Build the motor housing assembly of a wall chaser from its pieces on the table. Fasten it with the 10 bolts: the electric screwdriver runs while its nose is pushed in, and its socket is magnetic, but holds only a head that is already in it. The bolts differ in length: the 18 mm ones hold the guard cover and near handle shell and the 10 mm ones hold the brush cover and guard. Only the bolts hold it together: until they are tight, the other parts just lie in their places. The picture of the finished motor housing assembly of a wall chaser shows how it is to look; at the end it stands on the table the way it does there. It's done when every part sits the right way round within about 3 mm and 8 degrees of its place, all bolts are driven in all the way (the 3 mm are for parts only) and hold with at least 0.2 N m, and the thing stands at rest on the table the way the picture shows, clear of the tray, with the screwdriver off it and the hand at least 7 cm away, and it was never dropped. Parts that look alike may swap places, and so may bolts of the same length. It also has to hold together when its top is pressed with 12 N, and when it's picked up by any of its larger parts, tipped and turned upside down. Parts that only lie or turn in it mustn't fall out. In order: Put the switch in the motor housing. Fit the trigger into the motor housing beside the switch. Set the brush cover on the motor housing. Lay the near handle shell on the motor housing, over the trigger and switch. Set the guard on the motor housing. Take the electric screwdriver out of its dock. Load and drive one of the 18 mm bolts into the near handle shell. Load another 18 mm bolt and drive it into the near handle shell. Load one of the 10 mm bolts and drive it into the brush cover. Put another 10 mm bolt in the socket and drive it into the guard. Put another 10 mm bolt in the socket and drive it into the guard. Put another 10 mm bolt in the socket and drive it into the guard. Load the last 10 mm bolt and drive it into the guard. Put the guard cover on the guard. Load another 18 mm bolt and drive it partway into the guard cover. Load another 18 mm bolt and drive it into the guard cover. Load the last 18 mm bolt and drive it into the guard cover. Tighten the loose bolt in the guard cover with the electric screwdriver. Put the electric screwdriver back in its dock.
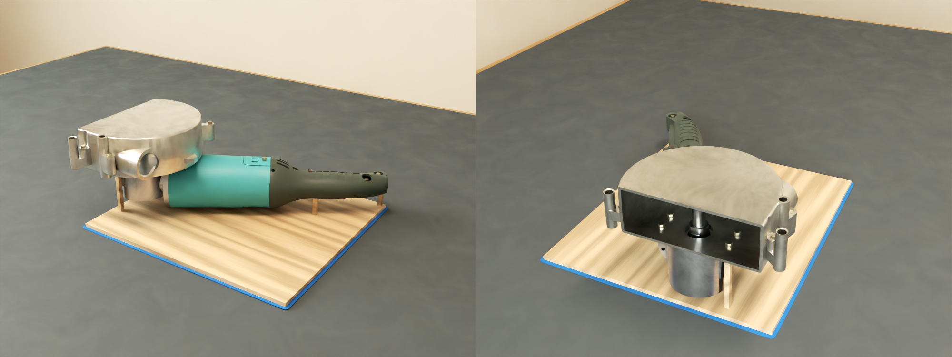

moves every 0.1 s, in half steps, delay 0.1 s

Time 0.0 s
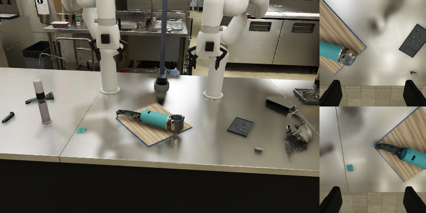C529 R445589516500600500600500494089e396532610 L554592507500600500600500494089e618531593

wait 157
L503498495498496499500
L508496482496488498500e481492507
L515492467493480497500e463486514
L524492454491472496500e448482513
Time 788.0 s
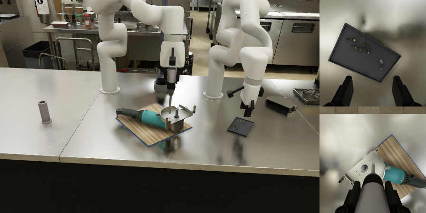C529 R515599488500598481400501506038e441533576 L609646507501599512501488599061e603527588

L510510520520490490500e470498464
L515500516519490487500e463498470
L515488509516488485500
L516470503513486482500e446498484
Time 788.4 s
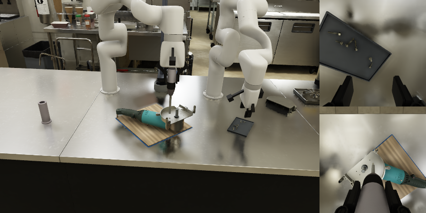C529 R515599488500598482400501506038e441533576 L612647510509596526492475596061e596527582

L516454499507486479500e440498496
L509438491503486479500
L502420486498484481500e449498525
L491406481492486485500e459498536
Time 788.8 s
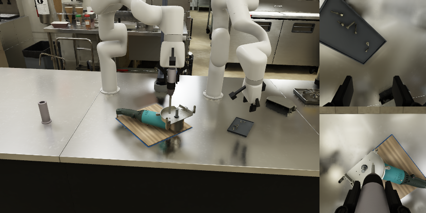C529 R515599488500598482400501506038e441533576 L614634509519594529478475594061e583527583

L483396483487486490500e468498549
L474392486483488494500e477500558
L467388489481490498500e488500563
L462390496480492504500e501502564
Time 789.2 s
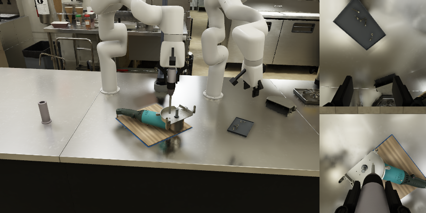C529 R515599488500598482400501506038e441533576 L609611506522596519468489594061e577527596

L463398505482492511500e514502560
L463406509484494515500e522504557
L467418513486496516500e528504548
L471432515487496518500e533506542
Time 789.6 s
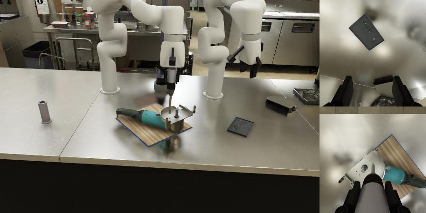C529 R515599488500598482400501506038e441533576 L601591507513599507465498594061e581528609

L478444514490498517500e532506535
L482456514493500515500e530504525
L488468512496500514500
L494480508e517502510
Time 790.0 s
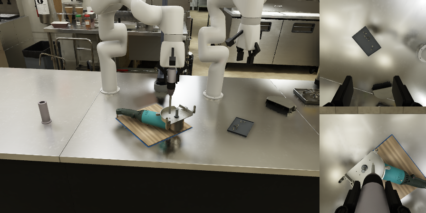C529 R515599488500598482400501506038e441533576 L597581510502600500464501593061e586529615

L496490505500500504500
L497496501
hold
hold
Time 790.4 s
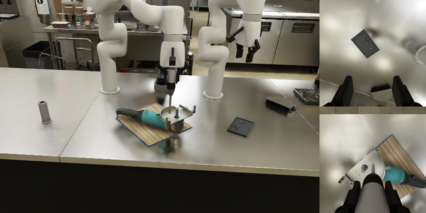C529 R515599488500598482400501506038e441533576 L596580511500600500464500593061e588529616

hold
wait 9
L500506500
L502518501500500500460
L506538501500500500460
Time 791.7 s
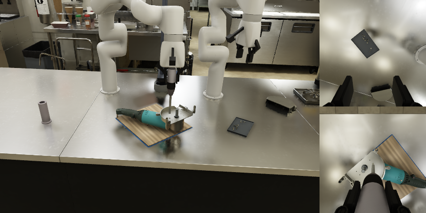C529 R515599488500598482400501506038e441533576 L597581511500600500464500593061e588529616

L511556501499500502460
L514574502500500500460
L516586503498500499466
L516598503
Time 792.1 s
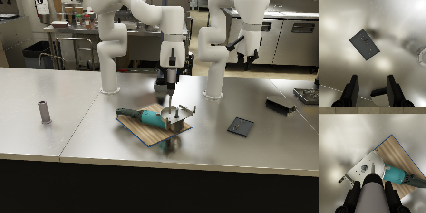C529 R515599488500598482400501506038e441533576 L599593511500600501465499594035e588529617

L518602504
L516600503
L518602504
L518602504
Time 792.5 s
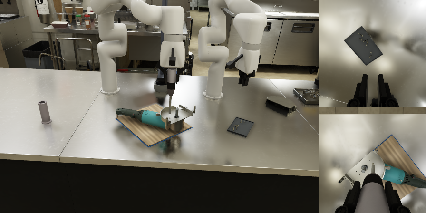C529 R515599488500598481400501506038e441533576 L602614511500600501465499594015e589528614

L518602504
L517600501
L519598502
L516594503
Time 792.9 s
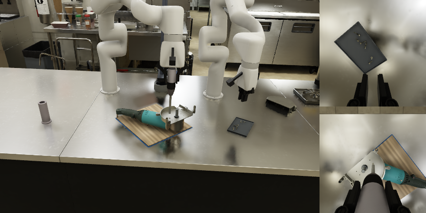C529 R515599488500598481400501506038e441533576 L606635512500600501465499594015e590526603

L513584501
L508572502
L504554502
L503536499
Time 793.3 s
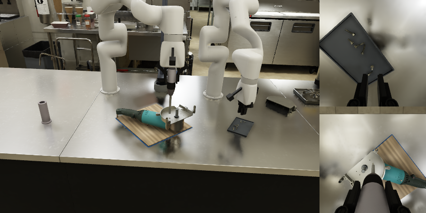C529 R515599488500598482400501506038e441533576 L608652512500600500464500593015e592526591

L502524501
L501510498
hold
hold
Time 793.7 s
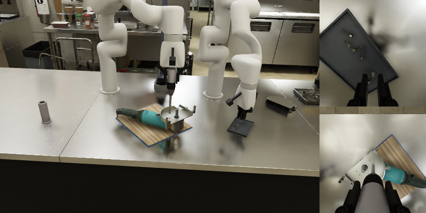C529 R515599488500598482400501506038e441533576 L608656512500600500465500594015e592526588

hold
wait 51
L498502499500500500503
L498504499
L500506500500498500500
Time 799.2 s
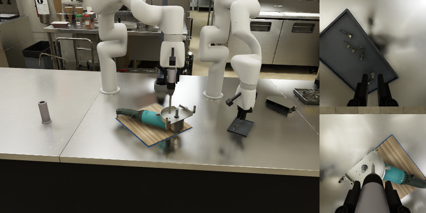C529 R515599488500598482400501506038e441533576 L608656512500600500464500593015e592526588

L500508500500498500495
L500510500
L500512500
L500512500
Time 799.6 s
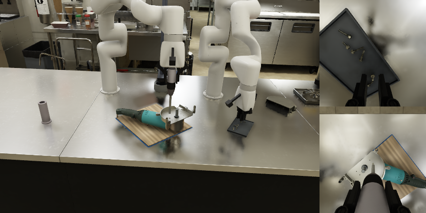C529 R515599488500598482400501506038e441533576 L608658512500600500464500593013e592526586

L500512500500498500500
L500510500
L500510500
L502508501
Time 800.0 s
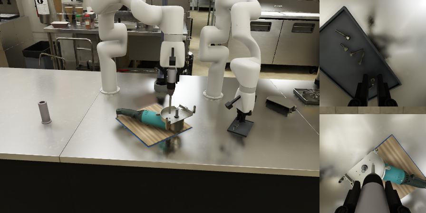C529 R515599488500598482400501506038e441533576 L608660512500600500463500593013e592527583

L501508503
L500508500
hold
L500504500
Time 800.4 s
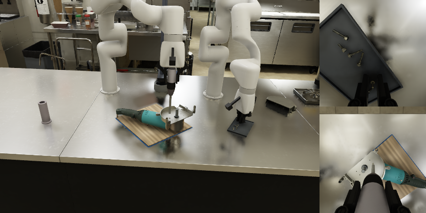C529 R515599488500598482400501506038e441533576 L608662512500600500463500593013e592527581

L500504500
L500506500
L500506500
L500500500
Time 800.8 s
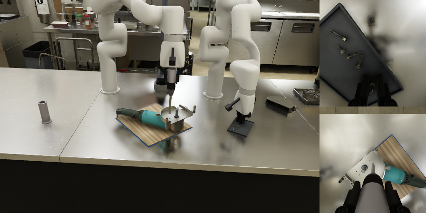C529 R515599488500598482400501506038e441533576 L608663512500600500463500593013e592527581

hold
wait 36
L500500500500500500487
hold
hold
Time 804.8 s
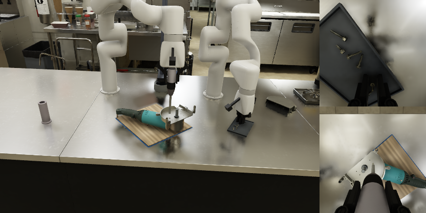C529 R515599488500598482400501506038e441533576 L608663512500600500463500593013e592527581

hold
hold
hold
hold
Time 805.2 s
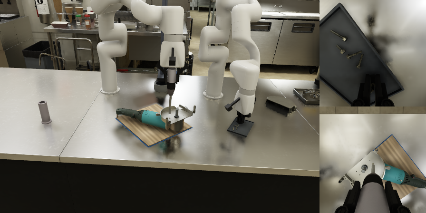C529 R515599488500598482400501506038e441533576 L608663512500600500463500593006e592527581

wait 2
L500496500
L498494499500498500500
L499490497500496500500
L500488496500492500500
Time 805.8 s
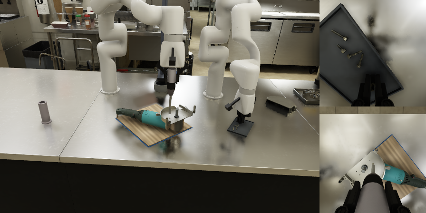C529 R515599488500598482400501506038e441533576 L608662512500600500462500592006e592527582

L502488490500486500500
L503492488500480500500
L503494484500472500500
L502498481500466500500
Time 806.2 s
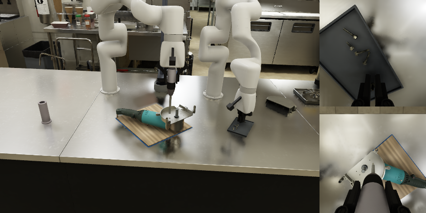C529 R515599488500598482400501506038e441533576 L609660510500600500451500587006e592527582

L503500479500464500500
L503500479500464500500
L503498479500464500500
L502500481500466500500
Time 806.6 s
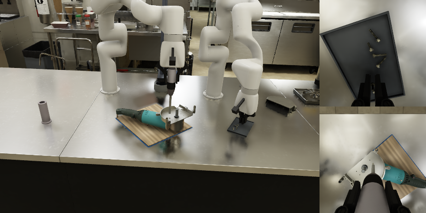C529 R515599488500598482400501506038e441533576 L609660506500600500430500572006e592527578

L503500479500464500500
L504502482500466500500
L504502482500468500500
L503504484500472500500
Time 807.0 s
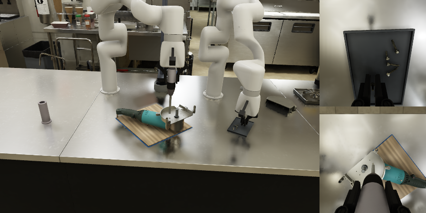C529 R515599488500598482400501506038e441533576 L610660502500600500415500552006e593528575

L501506487500478500500
L501508494500488500500
L502506496498494499500
hold
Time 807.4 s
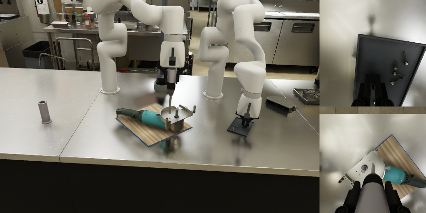C529 R515599488500598482400501506038e441533576 L610661500500600500408500540006e593529572

L499502502
hold
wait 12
L500502500
L500504500
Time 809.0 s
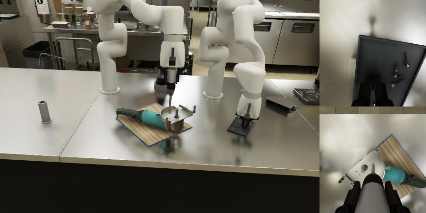C529 R515599488500598482400501506038e441533576 L610662500500600500408500539006e593529572

hold
L500504500
L500504500
L500506500
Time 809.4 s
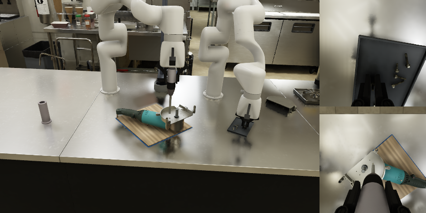C529 R515599488500598482400501506038e441533576 L610663500500600500408500539006e593529571

L500504500
hold
L500500500
hold
L500500500
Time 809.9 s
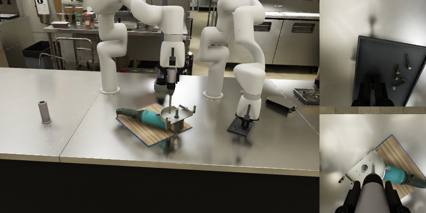C529 R515599488500598482400501506038e441533576 L610663500500600500408500539006e593529571

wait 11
L500500500500500500515
L500500500500500500507
hold
hold
hold
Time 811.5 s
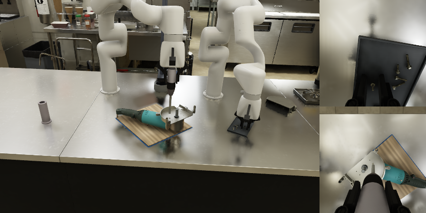C529 R515599488500598482400501506038e441533576 L610663500500600500408500539013e593529571

hold
hold
L499498502
L499494502
L502488501
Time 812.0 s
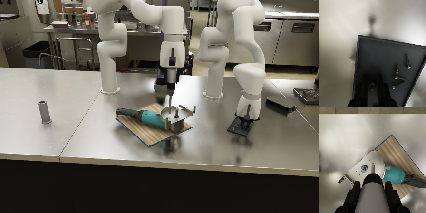C529 R515599488500598482400501506038e441533576 L610663500500600500408500540013e593529572

L504484502500500500505
L504484506
L505484513
L508486517
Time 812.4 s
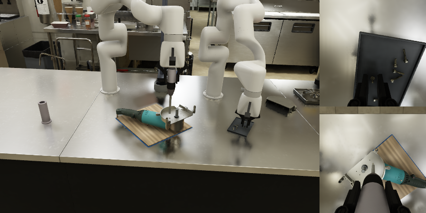C529 R515599488500598482400501506038e441533576 L611659502500600500408500540019e593528576

L509488518500500500496
L506494516
L504496511
L501500507
